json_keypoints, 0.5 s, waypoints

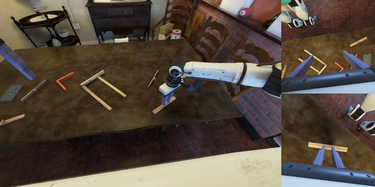R 475 -207 39, 0 0 -100, -50 87 0, 28. L 462 401 335, 0 0 -100, 0 100 0, 128. Base. Head -7 53. Camera 144 -9 586, 60 -8 -80, -13 -99 0
{"right": {"points": [475.5, -206.8, 159.4, 487.4, -227.7, 39.4, 463.5, -185.7, 39.5]}, "left": {"points": [461.5, 401.7, 454.7, 461.6, 475.4, 334.6, 461.5, 327.4, 334.9]}, "base": [0.0, 0.0, 0.000], "head": [-0.127, 0.920]}

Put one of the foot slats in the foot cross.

{"right": {"points": [475.7, -207.6, 141.1, 487.6, -228.5, 21.1, 463.7, -186.5, 21.1]}}
